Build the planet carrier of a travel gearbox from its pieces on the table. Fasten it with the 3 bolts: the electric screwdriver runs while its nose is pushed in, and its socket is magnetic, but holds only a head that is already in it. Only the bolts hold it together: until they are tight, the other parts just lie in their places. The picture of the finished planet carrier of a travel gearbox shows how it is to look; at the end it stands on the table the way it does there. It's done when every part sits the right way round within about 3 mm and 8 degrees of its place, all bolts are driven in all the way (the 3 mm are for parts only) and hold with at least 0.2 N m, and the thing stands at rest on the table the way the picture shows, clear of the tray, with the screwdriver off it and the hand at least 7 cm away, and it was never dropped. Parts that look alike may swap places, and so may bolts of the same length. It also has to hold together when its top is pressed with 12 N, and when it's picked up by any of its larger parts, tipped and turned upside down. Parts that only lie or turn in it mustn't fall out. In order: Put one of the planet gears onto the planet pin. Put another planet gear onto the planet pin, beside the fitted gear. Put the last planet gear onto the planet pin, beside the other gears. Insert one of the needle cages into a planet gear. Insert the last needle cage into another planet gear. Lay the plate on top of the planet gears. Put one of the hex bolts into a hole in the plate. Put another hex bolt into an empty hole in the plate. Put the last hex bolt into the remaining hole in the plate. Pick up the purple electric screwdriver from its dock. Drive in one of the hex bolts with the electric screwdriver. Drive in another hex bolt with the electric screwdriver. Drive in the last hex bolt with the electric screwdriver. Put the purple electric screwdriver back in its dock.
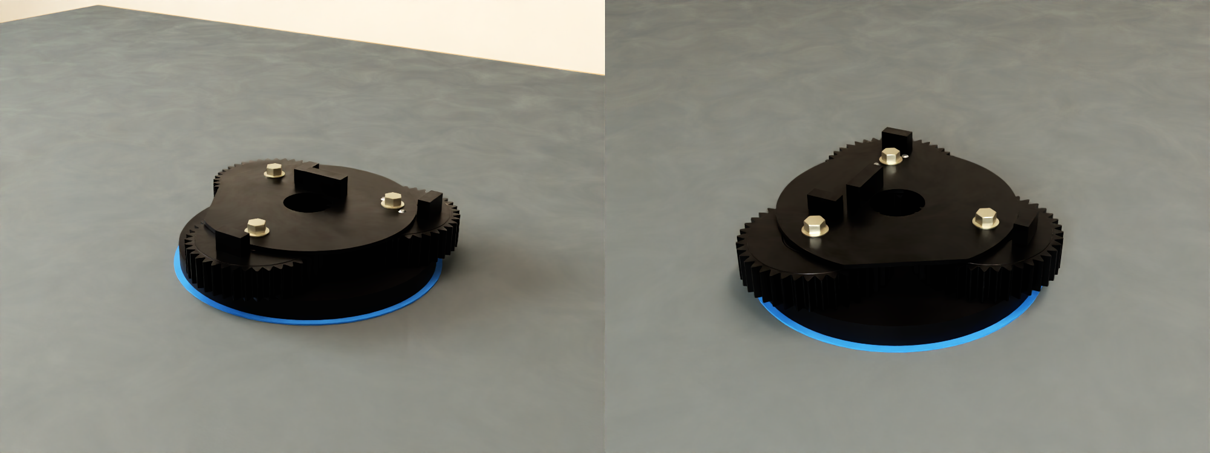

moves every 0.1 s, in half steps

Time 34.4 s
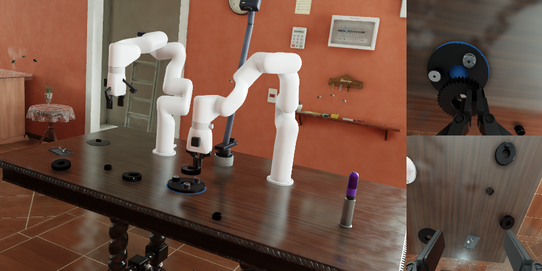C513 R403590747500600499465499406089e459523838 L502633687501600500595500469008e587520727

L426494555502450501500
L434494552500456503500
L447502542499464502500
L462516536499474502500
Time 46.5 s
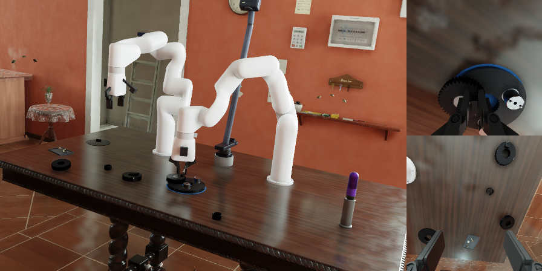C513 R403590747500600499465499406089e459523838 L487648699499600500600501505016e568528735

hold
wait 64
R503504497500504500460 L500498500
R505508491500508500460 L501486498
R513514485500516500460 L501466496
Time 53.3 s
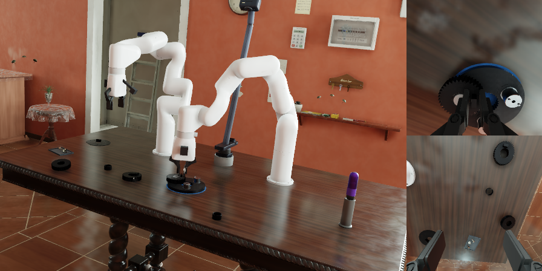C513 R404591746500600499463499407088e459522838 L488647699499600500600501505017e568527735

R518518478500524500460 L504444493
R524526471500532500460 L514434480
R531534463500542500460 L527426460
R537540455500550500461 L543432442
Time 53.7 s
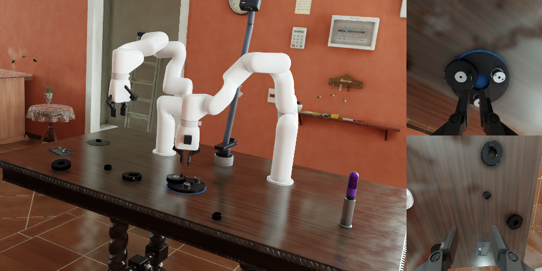C513 R410597739500600500438500421048e460521833 L492632692498600500600502505017e578523732

R541546451500556500500 L553444430
R546552444500562500500 L559452422
R547552443499564502500 L562456419
R548552441499564502500 L562458422
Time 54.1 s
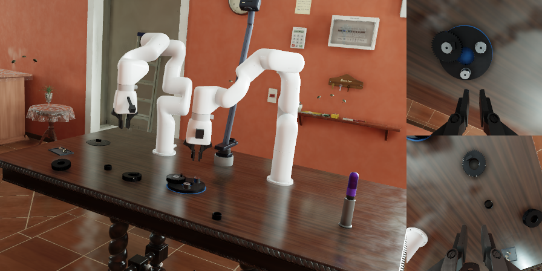C513 R419608727500600500410500457022e459519823 L504621676498600500600502504017e589520727

R548554441497566500500 L565462421500500497500
R547554440498564499500 L564462426
R548556439498564499500 L569460430501500498500
R549554437499564502500 L573458431
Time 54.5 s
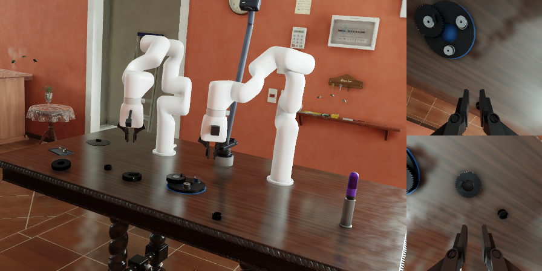C513 R429619714501600500400501504022e458518810 L518613660499600501600501505017e598519724

R547550440499562502500 L575460437
R546550444497558500500 L582458438e546500491
R534546456497550500500 L581460445500500497500
R528546466497538500500 L582460448
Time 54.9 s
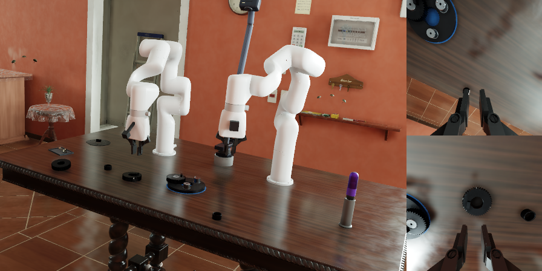C513 R438630703500600500410500543022e457520797 L535604648499600500600501504017e607519723

R522546477499528502500 L586458446
R511538486500518500500 L588458450e538504498
R506530492498508499500 L588460453
R500520497 L590460457
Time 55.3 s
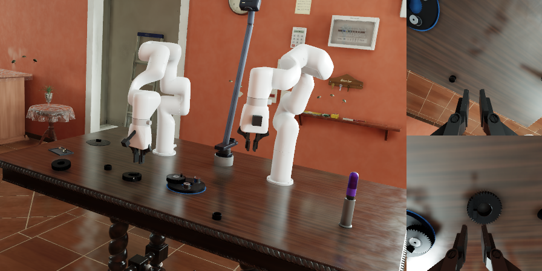C513 R440638700500600500415500553022e456522789 L554596637499600500600501504017e616520723

R499514502 L587460463501500498500
L591460461e526506500
L587464463
L579468467
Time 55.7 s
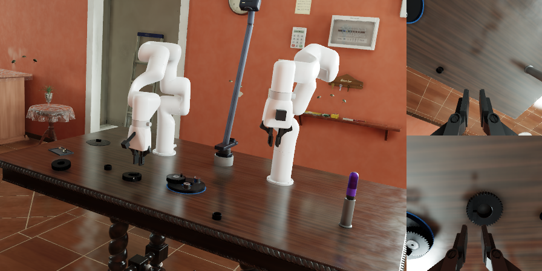C513 R440639700500600500415501553022e456522789 L571588629499600501600501504017e622521724

L566470474
L549476481
L538484485
L520492491
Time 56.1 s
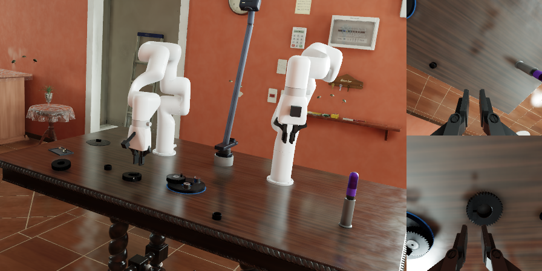C513 R440639700500600499415501553022e456522789 L583583625499600501600501504017e623521724

L511496493
L504498495
L501500498
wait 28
R500502500
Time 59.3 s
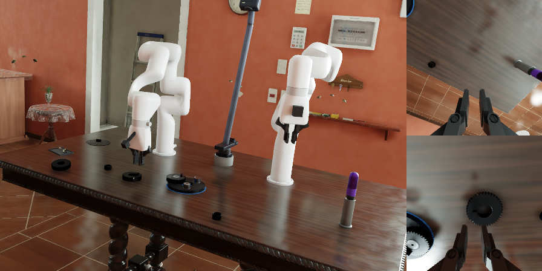C513 R440639700500600499415501553022e456522789 L584583624500600501600500504017e622521724

R500512500500502500500
R499524502500504500500
R499540502500506500500
R498548499500506500500
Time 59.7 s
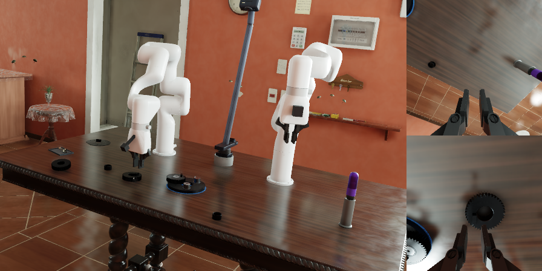C513 R440643700500600499417501555022e456523786 L584583624500600501600500504017e622521724

R500544500
R500532500
R500518500
R500510500
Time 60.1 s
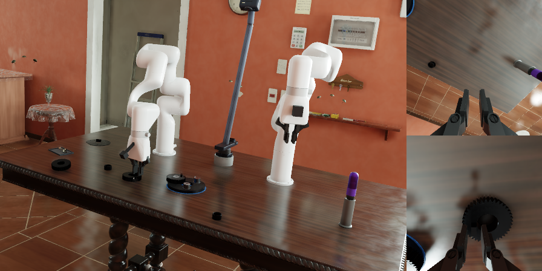C513 R440651700500600500417501556022e455525781 L584583624500600501600500504017e622521724

hold
hold
R500500500500500500478
hold
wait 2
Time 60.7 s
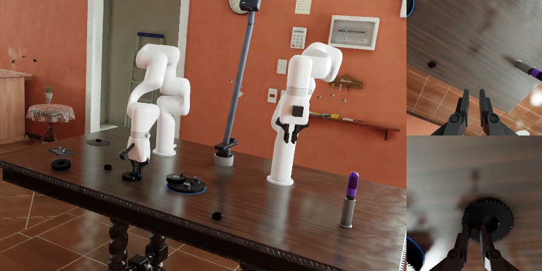C513 R440651700500600500417501556019e455525781 L584583624500600501600500504017e622521724

hold
hold
hold
hold
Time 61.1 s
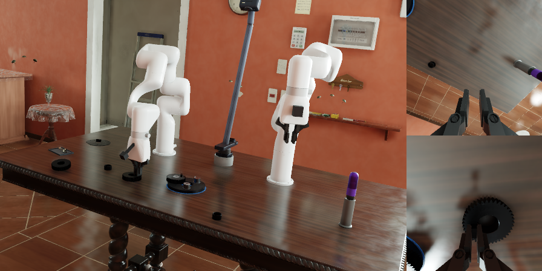C513 R440651700500600500417501556008e455525781 L584583624500600501600500504017e622521724

hold
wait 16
R500494500
R499482502
R500464500
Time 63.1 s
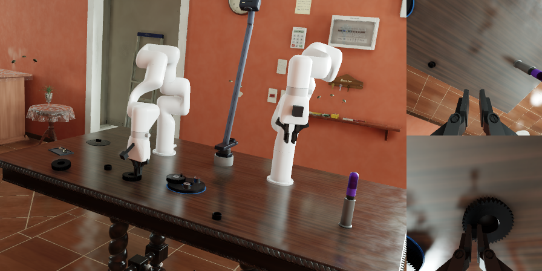C513 R440651701501600500417500556008e455525782 L584583624500600501600500504017e622521724

R504444493
R515432494499496502500
R530432499500492503500
R548440498499486502500
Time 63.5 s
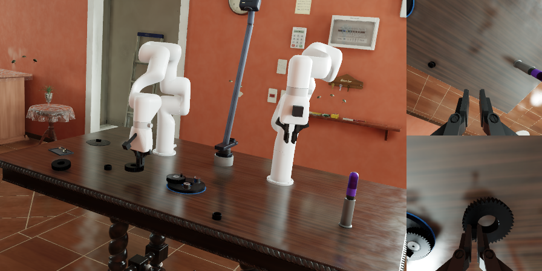C513 R442640701501600500417501555008e457522789 L584583624500600501600500504017e622521724

R567460498500480500500
R584476499500476500500
R597488499500474503500
R599492499499472502500
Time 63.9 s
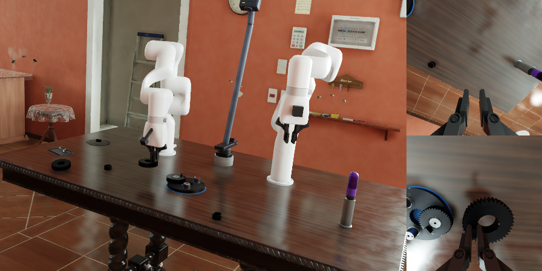C513 R460633700500600500408500540008e460521793 L584583624500600501600500504017e622521724

R599494499500472500500
R601494500500472500500
R601494500499472502500
R601494500499472502500
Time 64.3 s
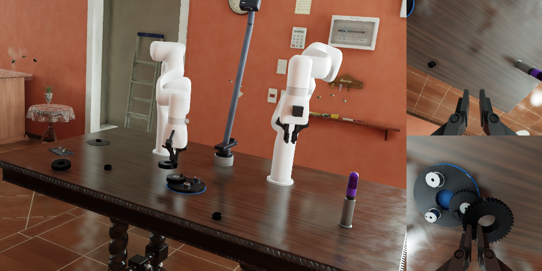C513 R481633700501600500402501520008e463521792 L584583624500600501600500504017e622521724

R598492498499472502500
R592496501500474500500
R588496503500476500500
R574502501500480500500
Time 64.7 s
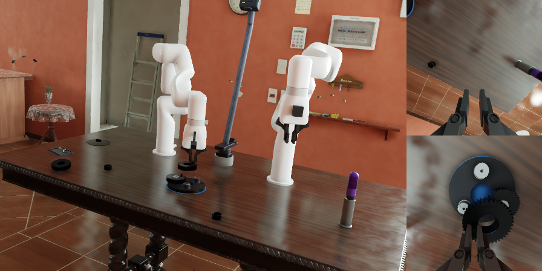C513 R501633700500600500400500500008e466523787 L584583624500600501600500504017e622521724

R557514500499484502500
R536522501499490502500
R519522502
R505512497
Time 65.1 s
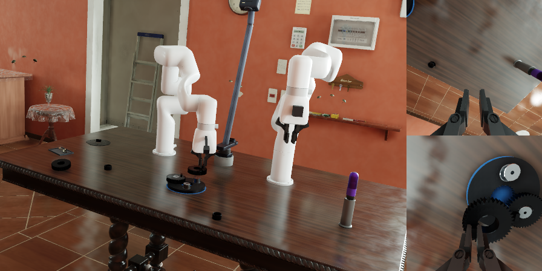C513 R510637700500600500400500492008e468525783 L584583624500600501600500504017e622521724

R498510499500500500500
R498504499
hold
hold
hold
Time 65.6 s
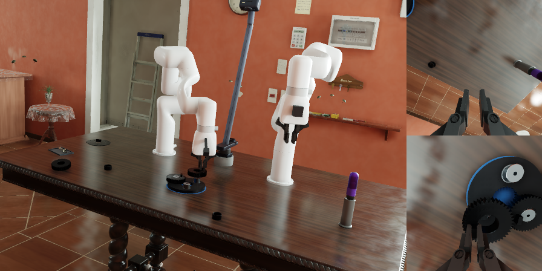C513 R510639700500600500400500492008e468525782 L584583624500600501600500504017e622521724

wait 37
R502502501
R503506500499498502500
R502508501499498504500
R501504498
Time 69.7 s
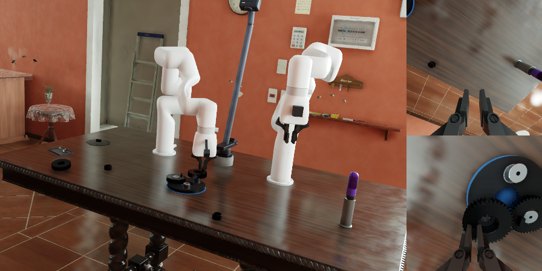C513 R510640700499600500400499491008e469526781 L584583624500600501600500504017e622521724

R501504498
R500510500
R500514500
R500516500
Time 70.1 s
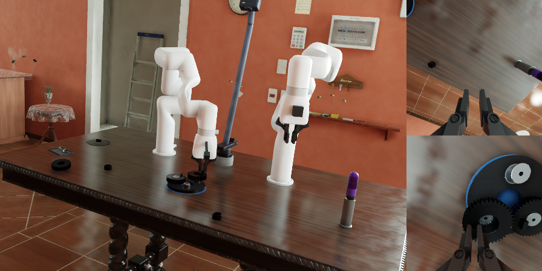C513 R510643700499600500400499491008e469527779 L584583624500600501600500504017e622521724

R500512500
R500510503e508502496
R502508501
R500504500500498500500
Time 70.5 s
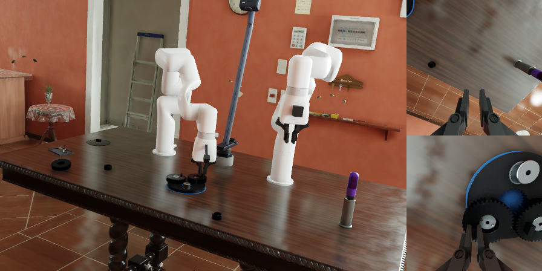C513 R510646700499600500400499491008e470527778 L584583624500600501600500504017e622521724

R497502500500490500500
R497502503499478502500
R496502507499472502500
R495500506499474502500
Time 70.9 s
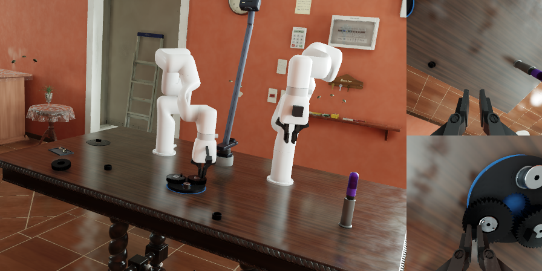C513 R510647701499600500402499480008e470527778 L584583624500600501600500504017e622521724

R496500502500494500500
R501500498502516501500
R503500497502526501500
R503500497500526500500
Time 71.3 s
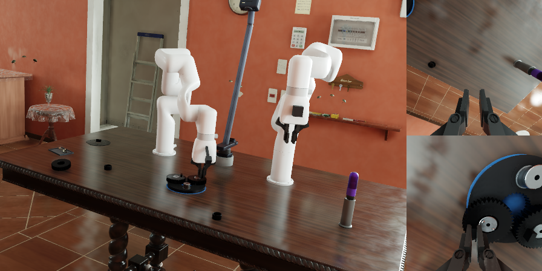C513 R510648701499600500402499480008e470528778 L584583624500600501600500504017e622521724

R500500497500518500500
R500498500499508502500
hold
hold
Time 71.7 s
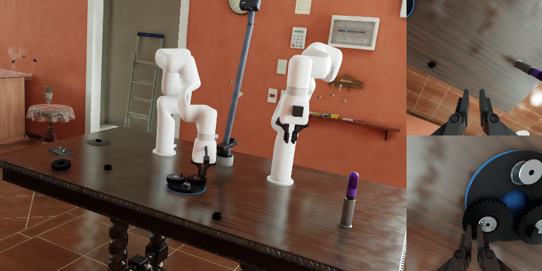C513 R510648700499600500400499491008e470528778 L584583624500600501600500504017e622521724

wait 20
R499502502500500500514
R499502502500500500507
hold
hold
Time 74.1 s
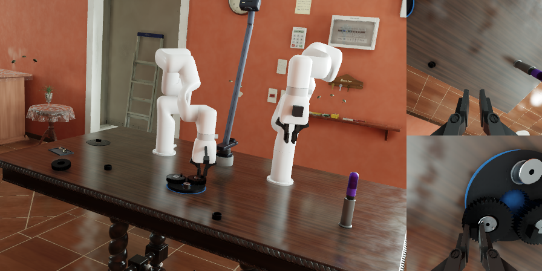C513 R510648700499600500400499491015e470528778 L584583624500600501600500504017e622521724

hold
hold
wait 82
R500492500
R500480500
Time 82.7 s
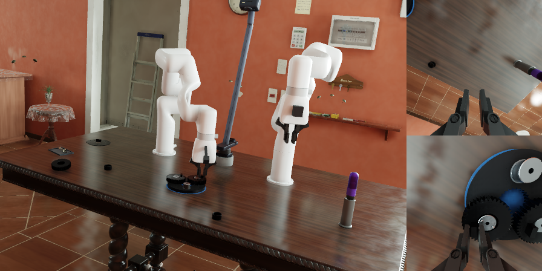C513 R510647701499600500400499491015e470527778 L584583624500600501600500504017e622521724

R494462498
R486452499501500498540
R469456500501500498540
R448468504503500500540
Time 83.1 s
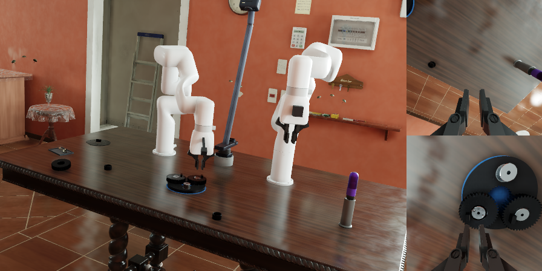C513 R505638701499600500400499490018e468525783 L584583624500600501600500504017e622521724

R424484507504500498540
R410494506504500498540
R400500508504502498540
R397500508504500498540
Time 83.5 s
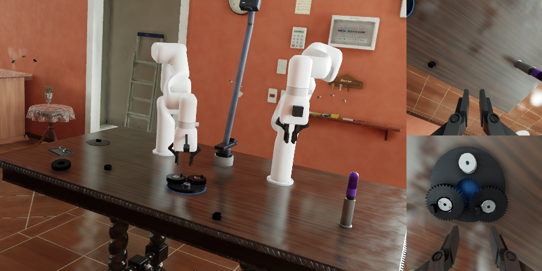C513 R486636703501600502400501491054e464522789 L584583624500600501600500504017e622521724

R390502508504500498540
R394506509504500498500
R393506507
R391504506504500498500
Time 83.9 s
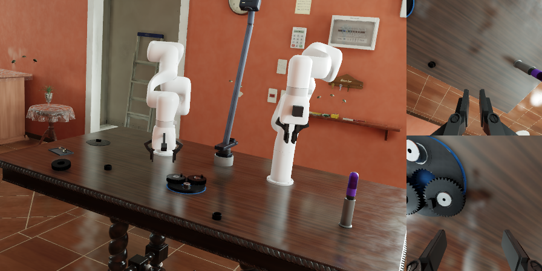C513 R463637705502600504400502491089e460521792 L584583624500600501600500504017e622521724

R393504507
R394502506504500498500
R396502507504502498500
R394502509504502498500
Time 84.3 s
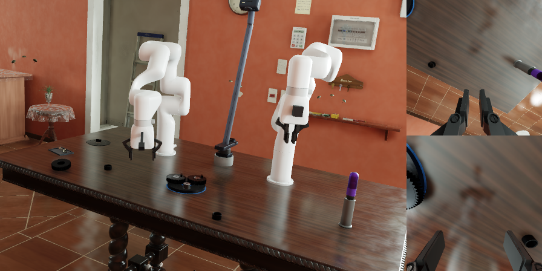C513 R440638707504600508400504491089e456521791 L584583624500600501600500504017e622521724

R396502507
R394502506503500497500
R393504507504500498500
R394502509504500498500
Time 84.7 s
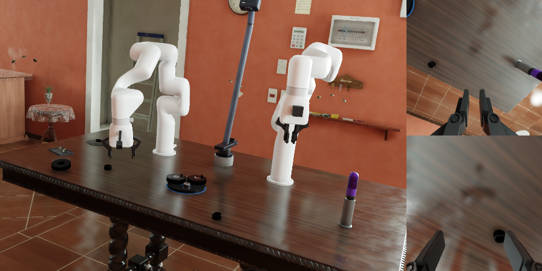C513 R420638708505599509401506491089e451523787 L584583624500600501600500504017e622521724

R397502511
R397500511503500500500
R399502510504500498500
R396504510
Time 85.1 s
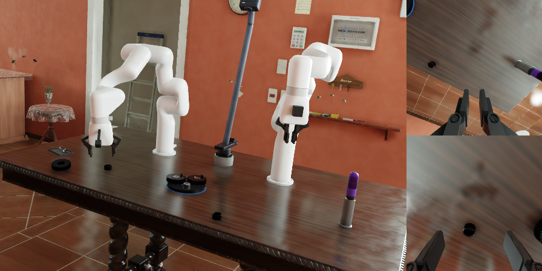C513 R398639710506599512401508491089e444527782 L584583624500600501600500504017e622521724

R397504508504502498500
R397504503
R390504508504500498500e458536463
R396504510
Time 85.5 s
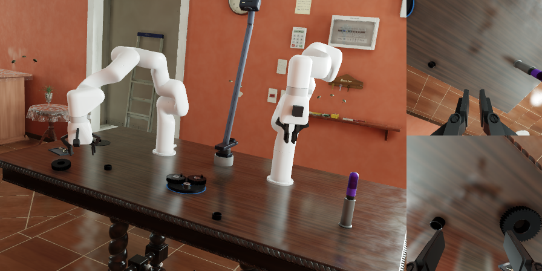C513 R373640713508599515401510491089e435533775 L584583624500600501600500504017e622521724

R401506507503500497500
R404508509
R421516508503500500500
R444524505
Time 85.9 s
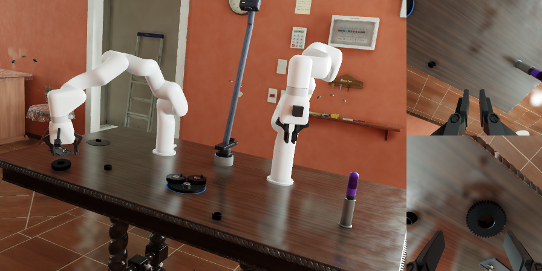C513 R355642714509598516401511492089e425542770 L584583624500600501600500504017e622521724

R469532503
R482526500500500500500
R494516495500500500500
R498510499
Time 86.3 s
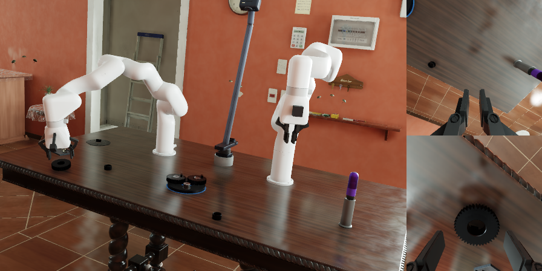C513 R351647714510598517401511492089e421547768 L584583624500600501600500504017e622521724

R499508502
hold
hold
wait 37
R500502500
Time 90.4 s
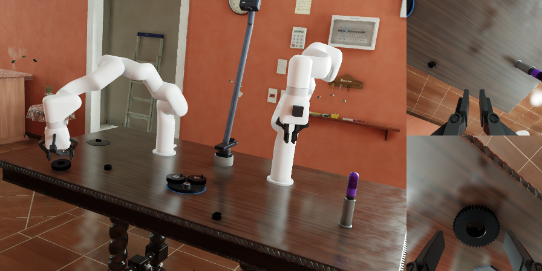C513 R351648715510598517401511492089e421548768 L584583624500600501600500504017e622521724

R500506503500500503500
R500510503503500505500
R500510503502498507500
R500510503501498506500
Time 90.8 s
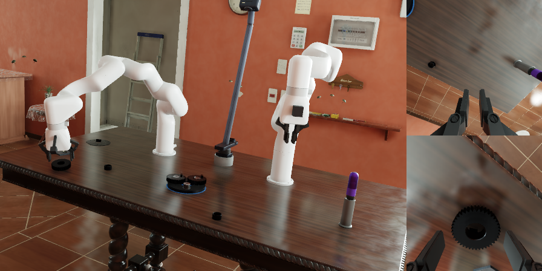C513 R351649715507598518401508491089e422547767 L584583624500600501600500504017e622521724

R498512506502500504500
R502512501503500503500
R500512500
R497512503500500503500
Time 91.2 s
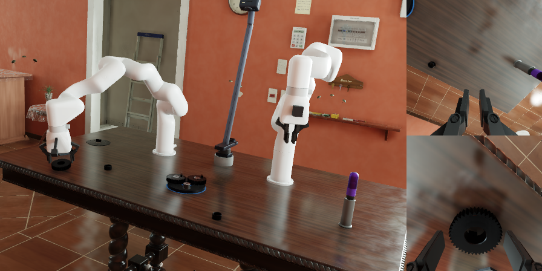C513 R351652716504598519401506491089e423548767 L584583624500600501600500504017e622521724

R499512504500500503500
R503512503
R502510501
R500512503
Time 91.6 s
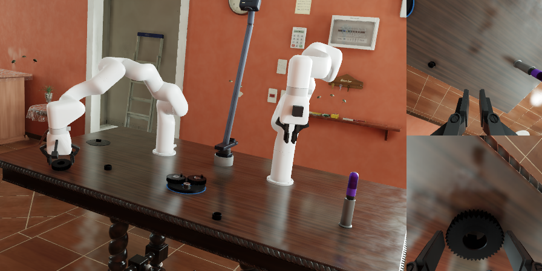C513 R351654716503598519401505491089e423548766 L584583624500600501600500504017e622521724

R500510503
R500508503
hold
R499504502
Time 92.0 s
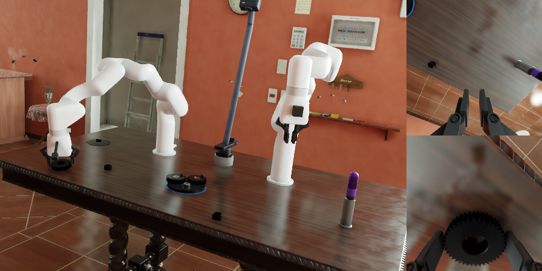C513 R351656717503598519401505491089e422548766 L584583624500600501600500504017e622521724

R500500500500500500460
R500500500500500500460
R500500500500500500460
R500500500
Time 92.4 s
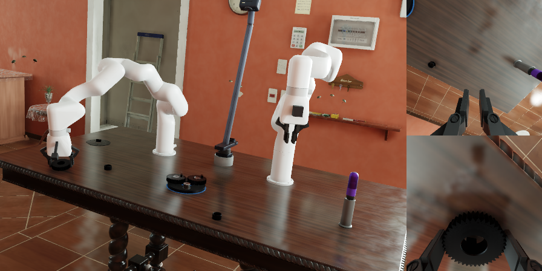C513 R351656717503598519401505491084e422548766 L584583624500600501600500504017e622521724

R500500500500500500490
R501500498500500500490
R500500500500500500490
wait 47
L500500500500500500505
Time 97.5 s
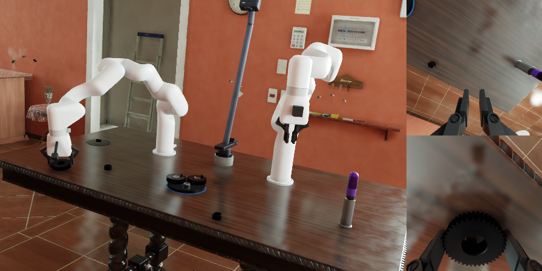C513 R351656717503598519401505491084e422548766 L584583624500600501600500504017e622521724

R501490498 L493502505504498498500
R501476498 L485504511505496497500e488498493
R500450497 L471508520511492496500
R501426496498502499500 L466510529518488494500
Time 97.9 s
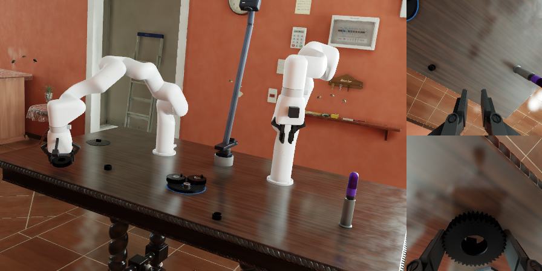C513 R351650717503598519401505491084e423547767 L580584627502600507600498509022e619520723

R517418496501508493500 L447516539524486493500
R537424497503514487500 L435520547528480492500
R558438493502518478500 L427524554533478491500
R573454496503524471500 L419526560538476492500
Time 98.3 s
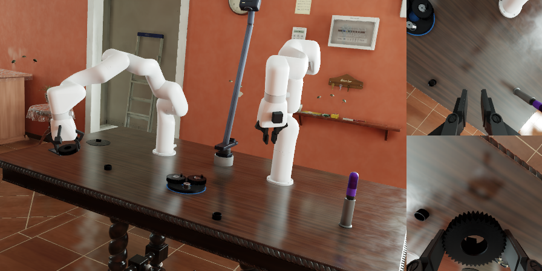C513 R361636716517597519401517502084e426542771 L565588638506596528597488521022e600519720

R591468497501532464500 L417526566539476493500
R603472494499536460500 L418524565539474496500e406526482
R609476494499538457500 L415522565538476498500
R613478492494538456500 L417522563540474499500
